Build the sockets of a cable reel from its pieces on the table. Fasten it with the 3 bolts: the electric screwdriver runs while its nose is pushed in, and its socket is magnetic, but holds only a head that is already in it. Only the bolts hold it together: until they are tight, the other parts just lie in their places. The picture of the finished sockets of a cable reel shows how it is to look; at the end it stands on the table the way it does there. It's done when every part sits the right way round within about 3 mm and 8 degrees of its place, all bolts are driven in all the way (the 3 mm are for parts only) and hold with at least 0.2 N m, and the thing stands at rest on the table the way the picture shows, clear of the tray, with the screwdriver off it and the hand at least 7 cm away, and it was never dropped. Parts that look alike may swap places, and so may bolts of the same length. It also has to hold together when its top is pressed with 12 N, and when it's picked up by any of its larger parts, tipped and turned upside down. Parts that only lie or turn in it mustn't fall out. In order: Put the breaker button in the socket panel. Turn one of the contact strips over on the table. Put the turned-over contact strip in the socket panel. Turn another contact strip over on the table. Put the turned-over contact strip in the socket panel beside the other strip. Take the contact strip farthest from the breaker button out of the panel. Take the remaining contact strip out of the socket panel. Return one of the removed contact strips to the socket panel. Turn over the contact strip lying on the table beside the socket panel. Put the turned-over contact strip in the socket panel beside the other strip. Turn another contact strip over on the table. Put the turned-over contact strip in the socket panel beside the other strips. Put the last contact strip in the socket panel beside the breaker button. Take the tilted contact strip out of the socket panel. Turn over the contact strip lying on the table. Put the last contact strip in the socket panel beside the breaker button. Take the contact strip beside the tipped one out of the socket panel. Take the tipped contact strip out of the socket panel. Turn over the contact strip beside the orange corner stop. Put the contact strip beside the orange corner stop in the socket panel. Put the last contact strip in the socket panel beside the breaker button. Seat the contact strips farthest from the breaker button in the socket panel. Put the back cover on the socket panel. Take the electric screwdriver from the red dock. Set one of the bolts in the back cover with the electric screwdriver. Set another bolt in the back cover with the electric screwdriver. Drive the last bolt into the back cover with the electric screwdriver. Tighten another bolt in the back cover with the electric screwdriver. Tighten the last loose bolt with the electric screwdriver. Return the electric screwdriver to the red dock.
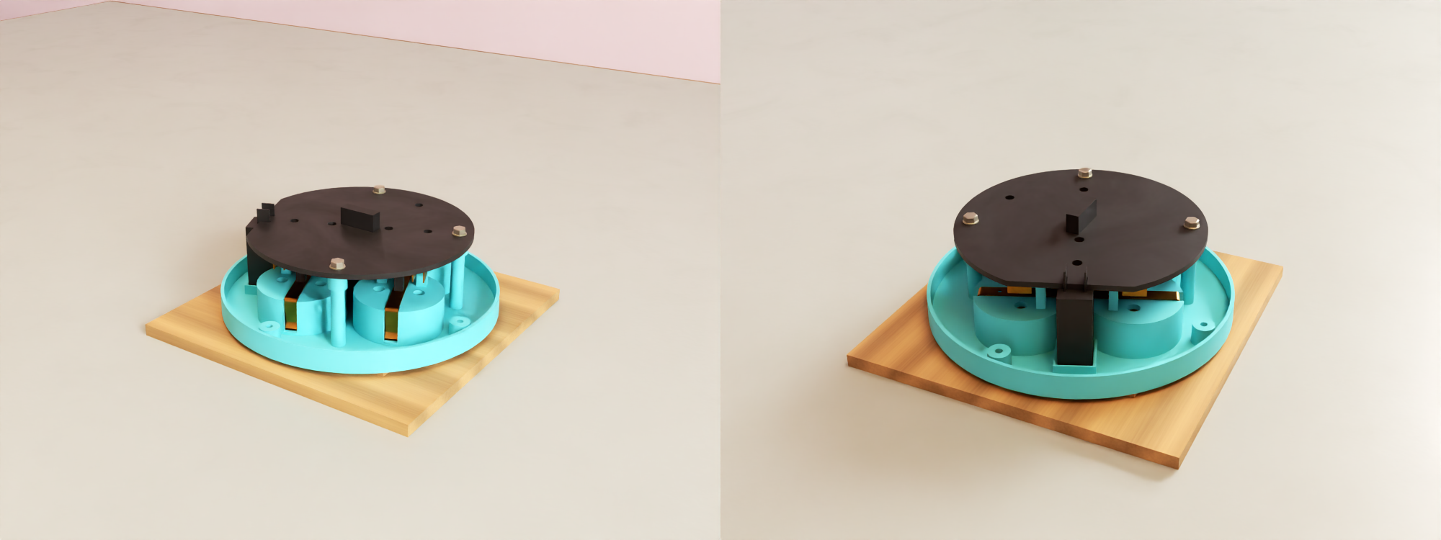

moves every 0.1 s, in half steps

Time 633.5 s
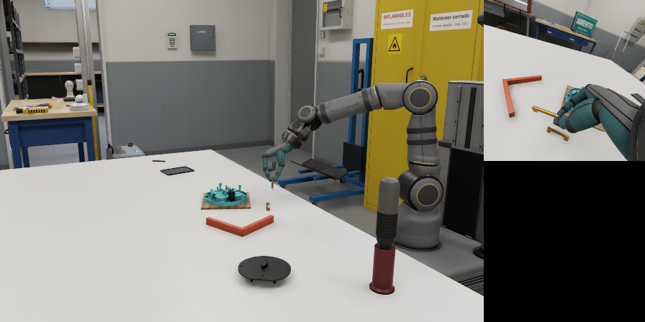C513 R516582563494591458402502518000t513532604i514546604m506537554e618522554

R427498560506566500500
R423500566506570500500
R420502569506570500500
R422504568507570501500
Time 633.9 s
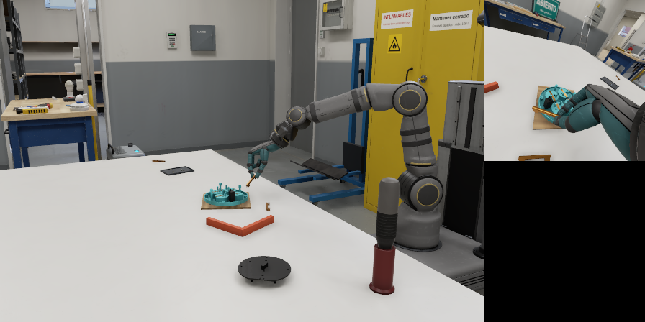C513 R503582575480592466416502554000t514532604i514546604m506537554e610523553

R425504565507570501500
R425502565507572501500
R424502563507570501500
R430506556507566501500
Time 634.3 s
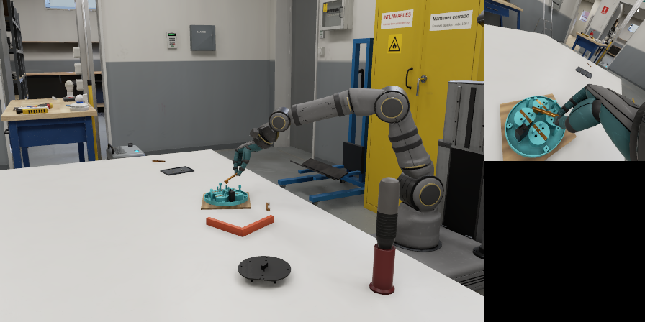C513 R491582586469593479443500582000t514532604i514546604m506537554e598526550

R442512547507556501500
R463520530507542501500
R481526516504526500500
R494520507
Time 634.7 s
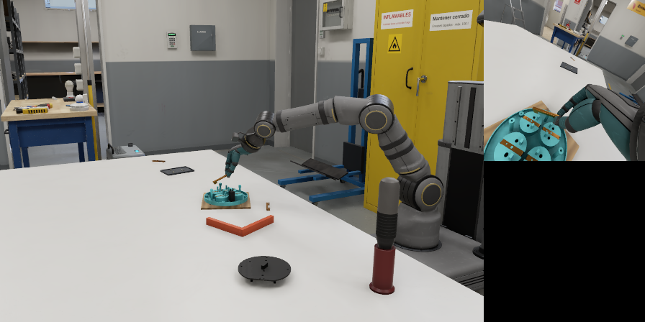C513 R485586591465593489464497593000t514532604i514546604m506537554e586532546

R499512503
hold
hold
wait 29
R501502502499500503500
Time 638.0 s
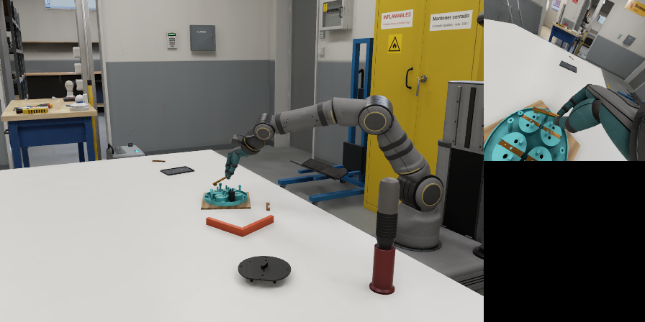C513 R485587591465593490465497593000t514532604i514546604m506537554e586533545

R501506502495498509500
R503512503490494517500
R504518505486492523500
R507520506485490526500
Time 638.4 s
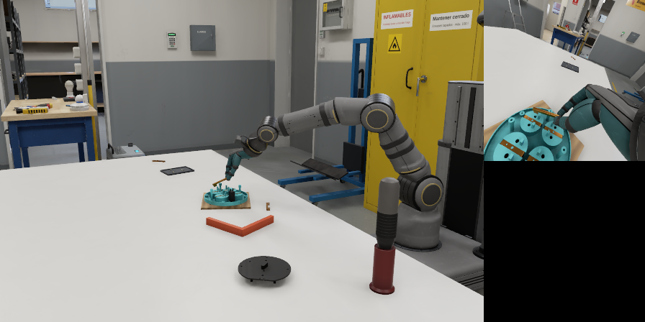C513 R485588591459590485462498593000t514532604i514546604m506537554e588531546

R504520505487492520500
R504516505490494513500
R502512504497496503500
R503510501500498496500
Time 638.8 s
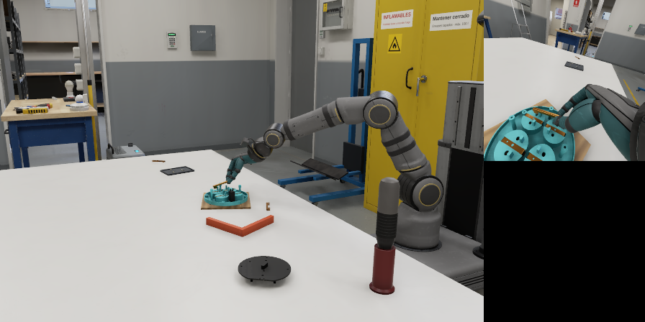C513 R485591592451585478459501591000t514532604i514546604m506537554e590530550

hold
R500502500
hold
hold
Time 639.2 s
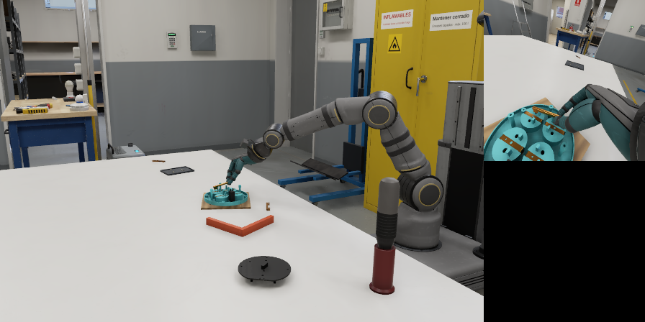C513 R486592592453586478458501591000t514532604i514546604m506537554e590530550

hold
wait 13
Rt500506498
hold
hold
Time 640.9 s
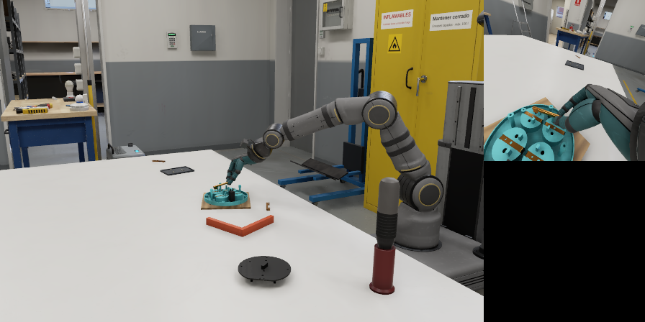C513 R486592592454586478458501591000t513532604i514546604m506537554e590530550

hold
hold
hold
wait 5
R499500498507498506500
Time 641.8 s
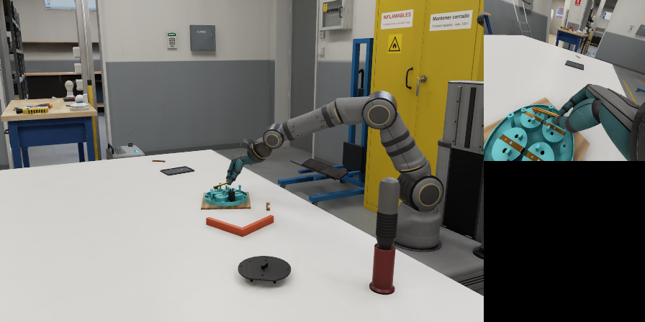C513 R486592592453586478458501591000t513532604i514546604m506537554e590530550

R500500496514498514500
R500500496523494519500
R502500495530488520500
R500500496534486514500
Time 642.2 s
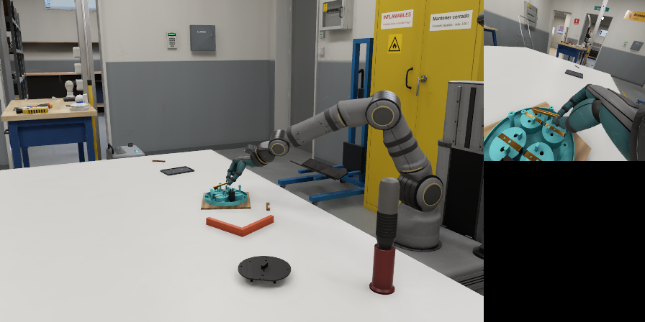C513 R485592592446583487455484588000t513532604i514546604m506537554e591530545

R500500496536486509500
R500500496531490502500
R501498497521494498500
R502500499511500495500
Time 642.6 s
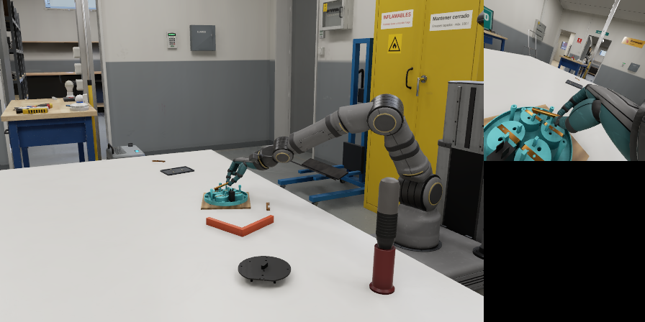C513 R486592591445583497451470582000t513532604i514546604m506537554e590532537

R500500500507506495500
R499502498505512496500
R499502498503516497500
R499502498504516498500
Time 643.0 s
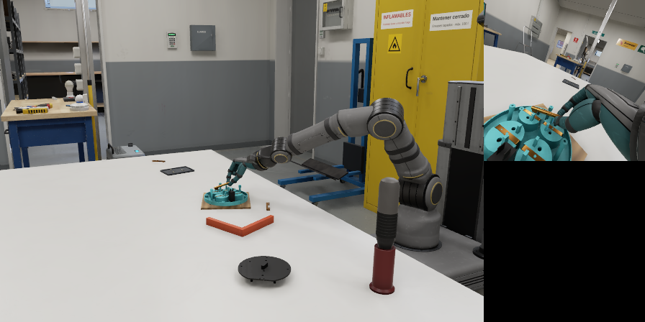C513 R486592591447585503455469584000t513532604i514546604m506537554e588534533

R498502501504516498500
R497500499501514497500
R498498501496514495500t501505499
R500500500489512494500
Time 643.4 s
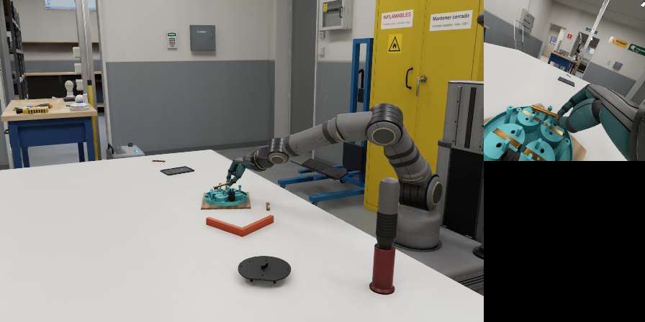C513 R486592591449586507462470587000t513532604i514546604m506537554e586537528

R499500503483510490500t502505498
R500500504478510487500
R498498505472510485500
R498498505472508485500
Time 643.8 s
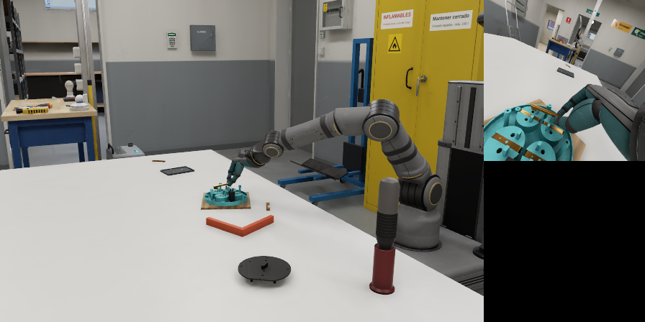C513 R486593592455589499466484593000t514532604i514546604m506537554e586535534

R497496503474506485500t500506499
R497496503477506486500
R498498501479508485500
R499498503479508485500
